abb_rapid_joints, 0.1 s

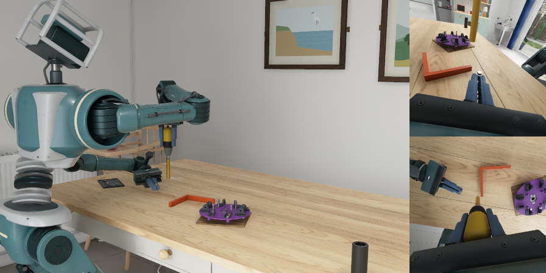R joints 92 19 -81 88 -88 100 46, 471 -40 247, 0 0 -100, 40 -91 0, 36. L joints 41 16 -37 52 109 -92 79, 474 41 58, -34 -90 -25, -93 37 -5, 4. Torso joints 370. Base. Camera -783 -1405 543, 72 68 -14, 68 -73 0
T_ROB_R: MoveAbsJ [92.5,18.7,-80.5,88.3,-88.1,100.4,46.0], vmax, fine, tool0;
T_ROB_R: g_MoveTo 35.9;
T_ROB_L: MoveAbsJ [41.0,16.1,-37.0,51.9,109.3,-91.8,78.5], vmax, fine, tool0;
T_ROB_L: g_MoveTo 3.9;
Set_torso [369.8];
Set_base [0.0,0.0,0.0];

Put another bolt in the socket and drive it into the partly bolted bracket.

T_ROB_R: MoveAbsJ [93.1,12.3,-80.7,85.5,-88.0,100.2,49.6], vmax, fine, tool0;
T_ROB_R: g_MoveTo 0.0;
T_ROB_L: MoveAbsJ [40.2,15.4,-36.3,54.0,110.5,-90.8,83.5], vmax, fine, tool0;
T_ROB_L: g_MoveTo 0.0;
Set_base [-0.1,0.0,0.0];
